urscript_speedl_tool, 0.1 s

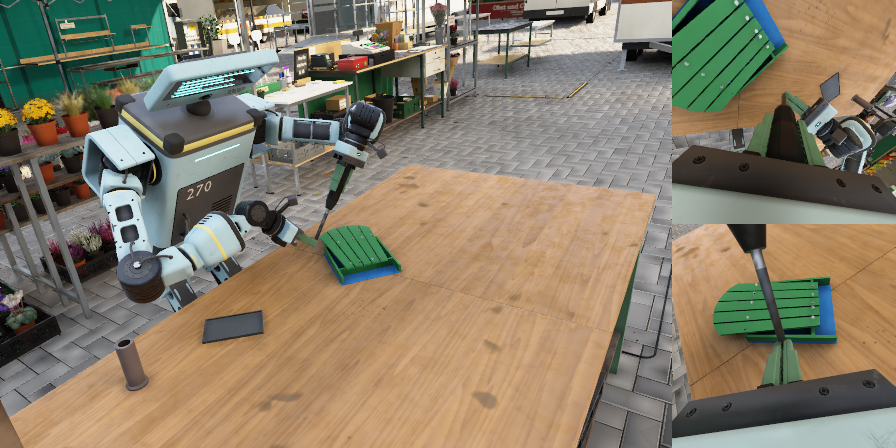R -125 617 1247, 66 65 37, 49 0 -87, 2. L -39 477 1294, -45 86 -26, -47 -47 -75, 31. Base. Camera 1484, -4 41 91, 100 9 0

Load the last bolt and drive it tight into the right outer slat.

speedl(in_tool([0.000, 0.000, 0.000, 0.00, 0.00, 0.00]), a=5) # right
rq_move(255) # right
speedl(in_tool([0.000, 0.000, 0.000, 0.00, 0.00, 0.00]), a=5) # left
rq_move(255) # left
set_base([0.000, 0.000, 0.00])
